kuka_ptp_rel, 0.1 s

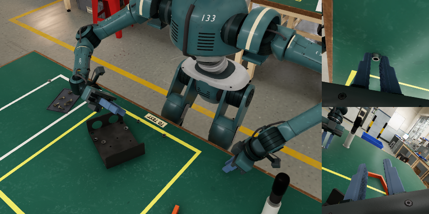R joints 47 47 -62 98 -25 40 -138, 464 -40 204, 9 100 0, 71 -6 70, 27. L joints 51 89 -84 121 -80 44 -62, 312 292 29, 9 -49 -87, 99 17 0, 15. Torso joints 354. Base. Camera 964 536 867, -59 -47 -65, -62 79 -1

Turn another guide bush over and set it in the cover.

L: PTP_REL {A1 0.69, A2 0.15, A3 1.00, A4 0.45, A5 2.69, A6 0.46, A7 0.30}
L: GRIP(0.3)
